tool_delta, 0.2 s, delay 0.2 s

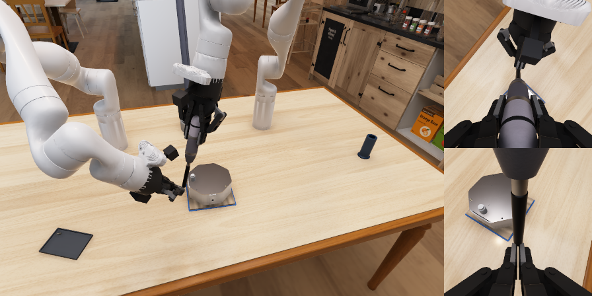R -111 521 492, 48 76 43, 67 -1 -74, 2. L -58 368 539, -21 96 -19, -82 -7 57, 32. Camera 1438, 1 61 79, 100 -2 0

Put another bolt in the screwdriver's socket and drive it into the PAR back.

R503501497500500500498 L499500499500500472490
